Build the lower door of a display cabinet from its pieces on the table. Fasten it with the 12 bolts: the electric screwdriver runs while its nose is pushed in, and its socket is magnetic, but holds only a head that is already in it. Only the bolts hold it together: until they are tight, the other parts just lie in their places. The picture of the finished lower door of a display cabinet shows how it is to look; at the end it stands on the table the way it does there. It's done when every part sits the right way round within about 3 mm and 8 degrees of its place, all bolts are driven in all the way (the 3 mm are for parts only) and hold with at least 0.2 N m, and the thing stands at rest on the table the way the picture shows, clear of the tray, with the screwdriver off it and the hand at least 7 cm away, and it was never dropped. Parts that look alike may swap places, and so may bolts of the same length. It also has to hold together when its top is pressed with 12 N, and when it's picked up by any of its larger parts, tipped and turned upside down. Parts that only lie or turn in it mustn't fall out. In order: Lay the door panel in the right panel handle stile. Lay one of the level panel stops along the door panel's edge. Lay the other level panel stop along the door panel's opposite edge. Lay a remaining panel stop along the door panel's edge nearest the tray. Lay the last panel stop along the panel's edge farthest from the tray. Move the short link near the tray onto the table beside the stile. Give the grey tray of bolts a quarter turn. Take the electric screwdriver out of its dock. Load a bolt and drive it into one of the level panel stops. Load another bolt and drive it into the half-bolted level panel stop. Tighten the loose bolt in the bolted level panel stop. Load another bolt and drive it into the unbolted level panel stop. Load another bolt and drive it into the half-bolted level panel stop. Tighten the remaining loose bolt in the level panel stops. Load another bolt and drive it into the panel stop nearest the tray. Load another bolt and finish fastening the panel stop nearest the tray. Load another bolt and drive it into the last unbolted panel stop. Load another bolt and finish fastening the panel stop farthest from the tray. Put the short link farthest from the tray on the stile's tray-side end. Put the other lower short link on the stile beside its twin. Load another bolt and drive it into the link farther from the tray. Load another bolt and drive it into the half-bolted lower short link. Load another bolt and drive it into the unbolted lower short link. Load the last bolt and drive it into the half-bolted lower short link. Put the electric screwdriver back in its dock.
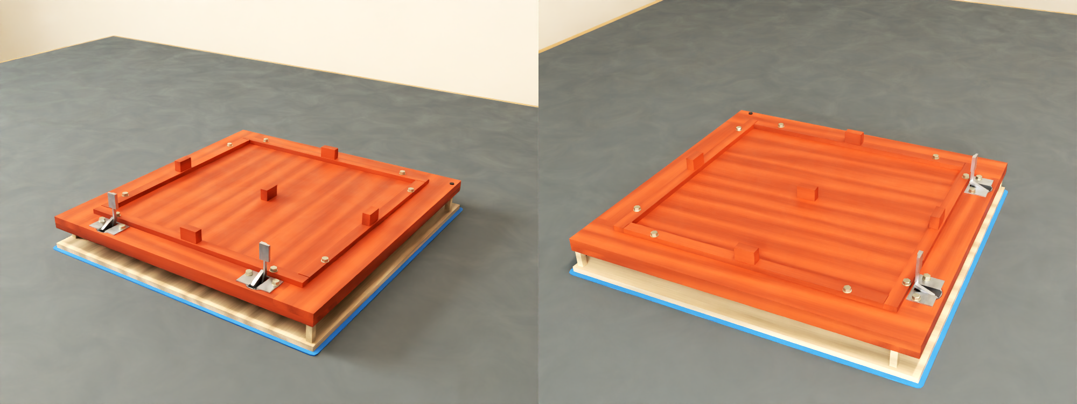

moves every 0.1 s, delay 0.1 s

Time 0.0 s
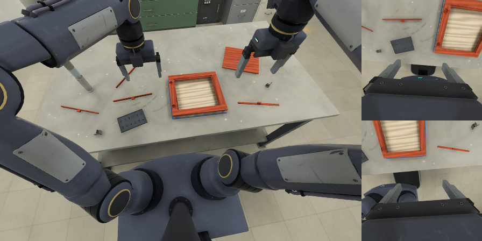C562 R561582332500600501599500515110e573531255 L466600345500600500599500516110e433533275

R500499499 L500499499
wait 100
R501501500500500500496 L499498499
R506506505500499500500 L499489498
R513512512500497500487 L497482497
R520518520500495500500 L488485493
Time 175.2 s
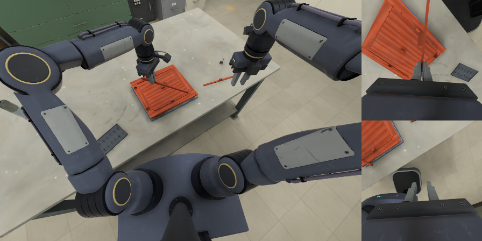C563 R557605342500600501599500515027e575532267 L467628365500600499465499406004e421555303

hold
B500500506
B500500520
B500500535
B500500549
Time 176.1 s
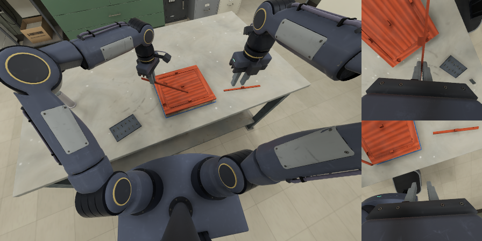C563 R557605342500600501599500515027e576532265 L467628365500600499465499406004e423555305

B500500560
B500500551
B500500538
B500500523
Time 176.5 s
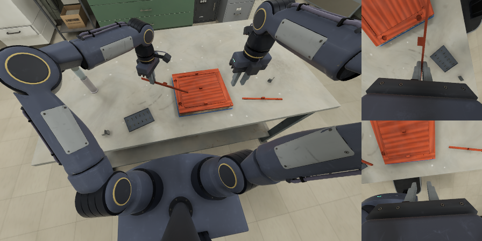C563 R557605342500600501599500515027e575532267 L467628365501600499465499406004e421555303

hold
hold
hold
hold
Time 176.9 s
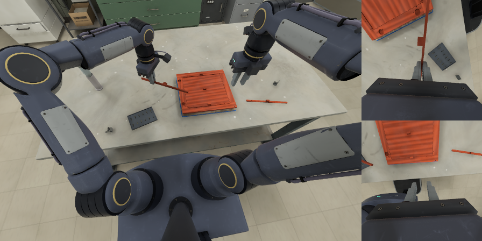C563 R557605342500600501599500515027e575532267 L467628365500600499465499406004e421555303

hold
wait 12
R499497499 L498499499500502500500
R498490500499501501500 L491500499500508500500
R493487502498503503500 L483501500500514500500
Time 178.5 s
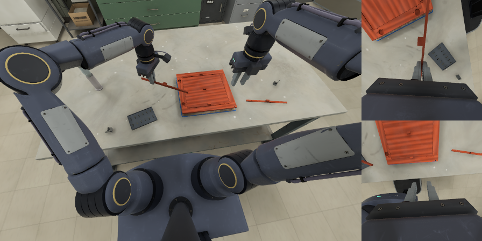C563 R557604342500600501599500515027e575531267 L466628365500600499462499407004e420555303

R479497508492508509500 L475501500500522500500
R466510514486513514504 L469501500501527500500
R460517518483515516500 L466501501500525500500
R458517518481516517500 L468500500500521500500
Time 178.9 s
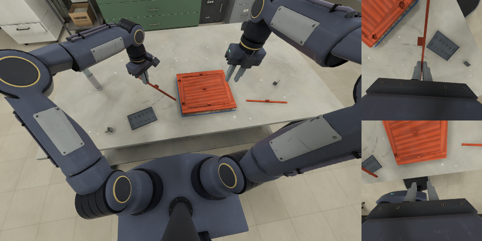C563 R546605347484598487599516499027e570532282 L455629365500600499433499425004e412557300

R458517518479516516500 L473499500500512500500
R458516517478516515505 L481499500500505500500
R458515518477515514500 L490499500
R459514519476513514500
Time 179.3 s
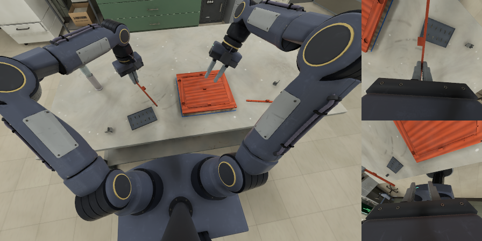C563 R528612355457583464589533468033e564541305 L445629366500600499422499437004e408557298

R459515519475512513500
R459514519475512512500
R458514520473511512500
R459514520472509511503
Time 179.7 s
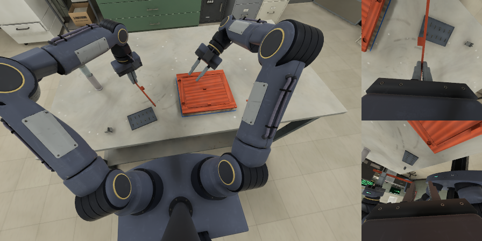C563 R510619364435555447574531441033e559558326 L445629366500600499422499437004e408557297

R460514520472507510500
R461512519473505510500
R461511515474504509500
R461509508478503507503
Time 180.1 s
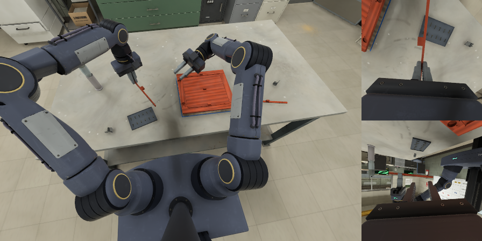C563 R493625373425520437565512425035e551583341 L445629366500600499422499437004e408557297

R462506496484502505496
R461504486489501504500
R463501478
R467500475499500501506
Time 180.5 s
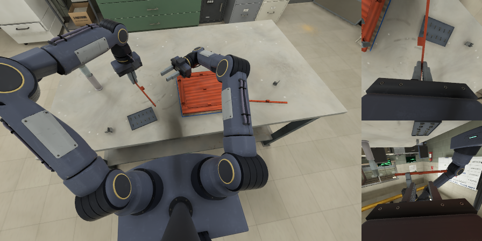C563 R476628370423501437563500423033e545589343 L445629365500600499422499437004e408557297

R476499479
R485500486
R493499493
hold
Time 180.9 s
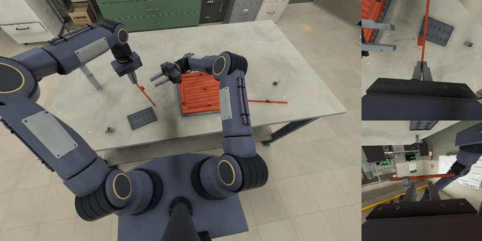C563 R466628363423500437563500423032e543585342 L445629366500600499422499437004e408557297

hold
hold
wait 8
R494498495
R485497488
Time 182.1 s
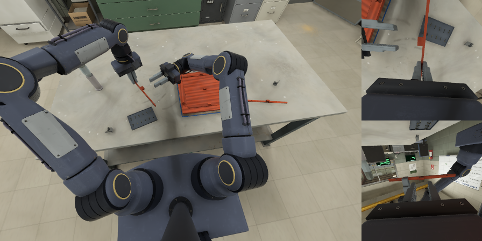C563 R466628362423500437563500423032e542585341 L445629366500600499422499437004e408557297

R481497484500499500500
R482498486
R485498488
R487499489
